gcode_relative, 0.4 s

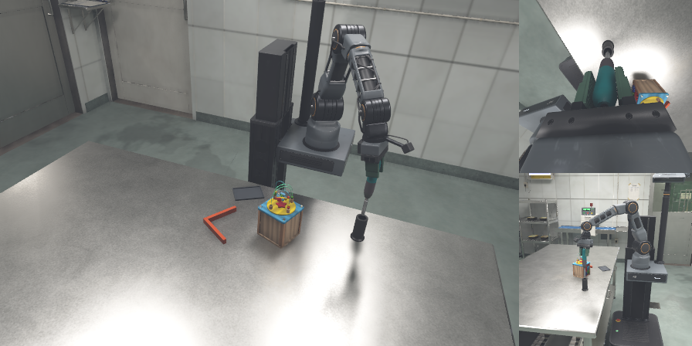R 292 -397 272, 20 -5 -98, -22 -98 1, 30. Base. Camera 270 -1441 872, -27 80 -54, 94 35 5

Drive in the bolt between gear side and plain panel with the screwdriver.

G91 G1 X-36.5 Y-12.2 Z70.1 A-5.1 B-2.8 C-6.1 S0.0
